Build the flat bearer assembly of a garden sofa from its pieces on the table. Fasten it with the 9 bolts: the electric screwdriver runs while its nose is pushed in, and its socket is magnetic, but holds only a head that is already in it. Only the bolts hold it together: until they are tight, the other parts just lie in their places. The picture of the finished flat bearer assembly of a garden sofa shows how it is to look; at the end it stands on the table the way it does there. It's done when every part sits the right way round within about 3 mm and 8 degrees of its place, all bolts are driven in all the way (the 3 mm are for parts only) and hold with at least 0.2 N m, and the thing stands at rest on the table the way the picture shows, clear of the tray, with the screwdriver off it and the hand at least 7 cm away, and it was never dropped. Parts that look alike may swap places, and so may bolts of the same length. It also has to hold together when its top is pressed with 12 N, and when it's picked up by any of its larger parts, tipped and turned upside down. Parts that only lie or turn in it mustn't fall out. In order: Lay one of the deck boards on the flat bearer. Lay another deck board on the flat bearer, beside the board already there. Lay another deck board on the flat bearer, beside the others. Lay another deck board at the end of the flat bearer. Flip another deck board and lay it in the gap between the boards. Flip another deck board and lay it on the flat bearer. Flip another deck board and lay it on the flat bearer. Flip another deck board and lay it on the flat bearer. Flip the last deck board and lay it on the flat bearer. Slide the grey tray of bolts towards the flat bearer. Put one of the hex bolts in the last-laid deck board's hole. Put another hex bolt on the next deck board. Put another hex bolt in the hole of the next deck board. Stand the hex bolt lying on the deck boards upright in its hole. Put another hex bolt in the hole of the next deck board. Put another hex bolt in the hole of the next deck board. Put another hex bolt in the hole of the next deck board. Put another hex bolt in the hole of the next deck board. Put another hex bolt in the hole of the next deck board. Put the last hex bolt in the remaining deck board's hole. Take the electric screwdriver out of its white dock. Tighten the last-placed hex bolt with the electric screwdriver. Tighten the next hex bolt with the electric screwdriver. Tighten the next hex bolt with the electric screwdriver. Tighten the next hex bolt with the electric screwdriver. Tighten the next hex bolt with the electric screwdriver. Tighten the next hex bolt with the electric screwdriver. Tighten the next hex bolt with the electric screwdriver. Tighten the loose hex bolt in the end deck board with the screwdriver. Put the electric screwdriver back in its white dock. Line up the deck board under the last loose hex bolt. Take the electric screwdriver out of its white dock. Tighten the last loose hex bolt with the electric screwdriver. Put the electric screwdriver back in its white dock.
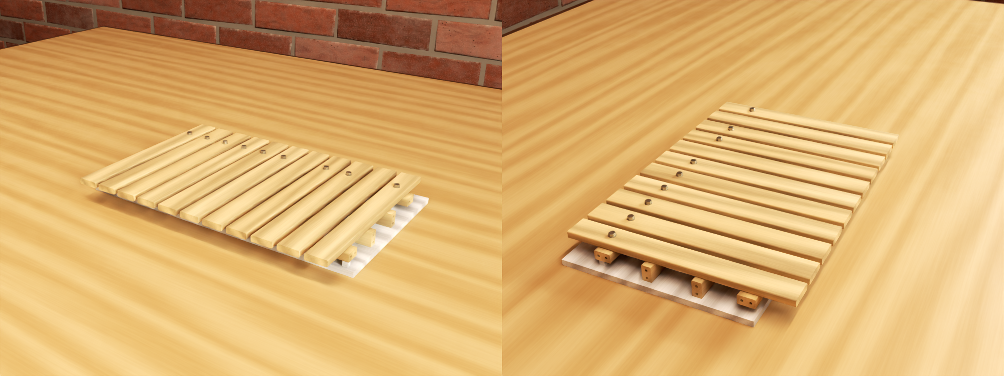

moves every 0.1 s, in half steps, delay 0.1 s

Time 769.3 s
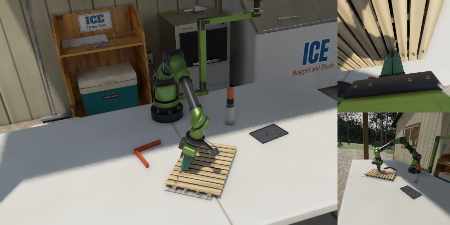C529 R497705504471595511463500407006e494616564

hold
hold
hold
R500502500
R500498500
R500496500
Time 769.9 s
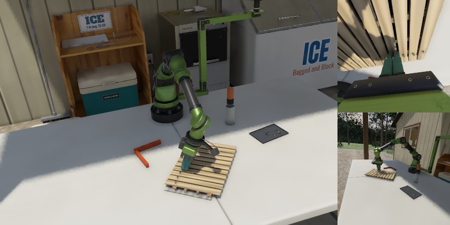C529 R497705504471595511463500407006e494615564

R500496500
hold
hold
R500504500
R500506500
R500506500
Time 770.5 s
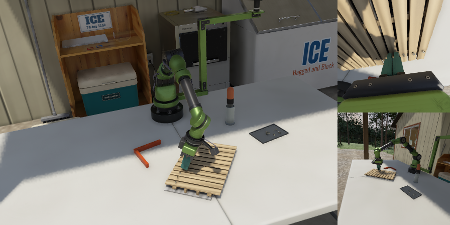C529 R497705504472595511463500407006e494615564

hold
hold
hold
hold
hold
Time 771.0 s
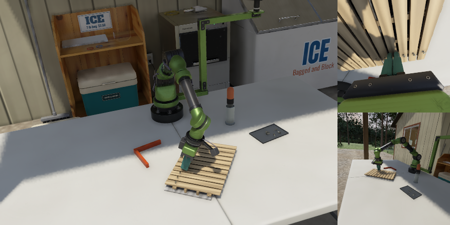C529 R497705504471595512463500407006e494615564

hold
hold
R500500500
R500498500
R500496500
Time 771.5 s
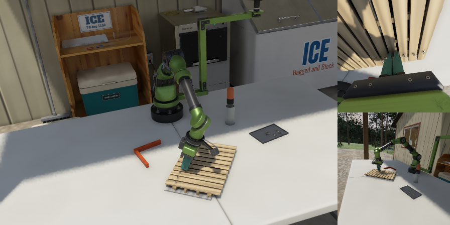C529 R497705504472595511463500407006e494615564

hold
R500500498
hold
R500504500
R500506500
